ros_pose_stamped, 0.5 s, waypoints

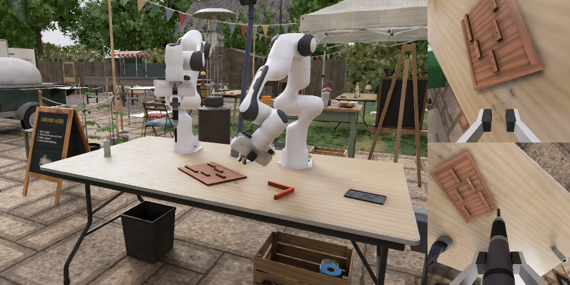R 451 -160 355, 0 0 -100, 55 -84 0, 30. L 463 209 111, 0 -63 -77, -55 65 -53, 18. Camera 1811 738 511, -87 -44 -21, -45 89 0
right_pose: {position: {x: 0.4511, y: -0.1599, z: 0.3554}, orientation: {x: 0.958, y: 0.287, z: 0.002, w: 0.001}}
right_gripper: {position: 0.0297}
left_pose: {position: {x: 0.4633, y: 0.2093, z: 0.1113}, orientation: {x: 0.268, y: -0.903, z: 0.322, w: 0.097}}
left_gripper: {position: 0.0180}

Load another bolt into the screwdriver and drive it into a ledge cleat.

right_pose: {position: {x: 0.4511, y: -0.1600, z: 0.3563}, orientation: {x: 0.958, y: 0.287, z: 0.002, w: 0.001}}
right_gripper: {position: 0.0000}
left_pose: {position: {x: 0.4698, y: 0.1923, z: 0.1057}, orientation: {x: 0.049, y: -0.988, z: 0.146, w: 0.010}}
